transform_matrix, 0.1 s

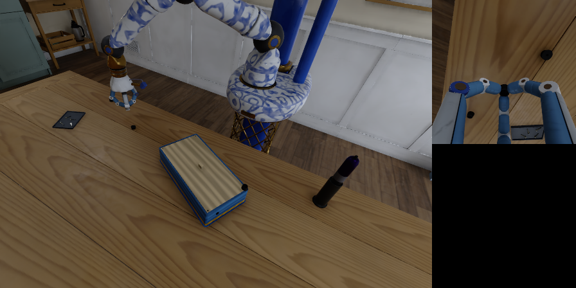R 381 -460 47, 0 0 -100, 100 -10 0, 13, tips 0 -14 132, 13 7 132, -13 7 132. Base. Camera 890 211 577, -67 -30 -68, -48 87 9
matrix: 0.100 0.995 0.000 0.381 0.995 -0.100 0.000 -0.460 0.000 0.000 -1.000 0.047; gripper: 0.013; thumb: 0.000 -0.014 0.132; index: 0.013 0.007 0.132; middle: -0.013 0.007 0.132
base: 0.000 0.000 0.000

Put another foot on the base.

matrix: 0.100 0.995 -0.003 0.383 0.995 -0.100 0.005 -0.422 0.004 -0.003 -1.000 0.080; gripper: 0.000; thumb: 0.000 -0.011 0.130; index: 0.008 0.004 0.129; middle: -0.008 0.005 0.129
